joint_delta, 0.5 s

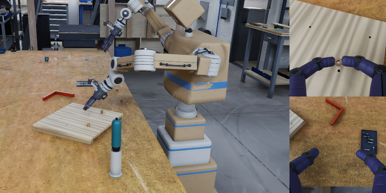R joints 155 49 -116 123 -77 14 -109, 426 -321 1049, 53 0 -85, 0 -100 0, 70, tips 0 -44 146, 0 43 147. L joints 100 6 -110 84 -50 -29 -121, 568 42 822, 64 -18 -74, -27 -96 0, 8, tips 0 14 130, 0 -11 130. Torso joints 390. Base. Camera 640 1502 1440, -24 -91 -35, -97 23 5

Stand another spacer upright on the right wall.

R500500500500500500500501i500500500 L472503481486537490478492t500498498i500505498
